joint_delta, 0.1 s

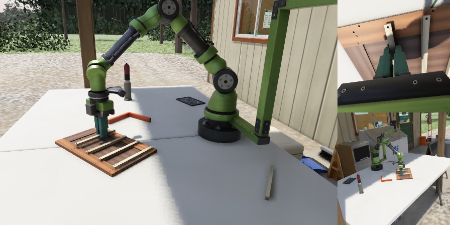R joints 19 38 22 98 -32 55 -42, 444 -22 32, -1 0 -100, -62 78 1, 10. Camera 393 787 382, -22 -92 -33, -97 22 2

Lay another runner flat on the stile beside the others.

R500501499501500498501490
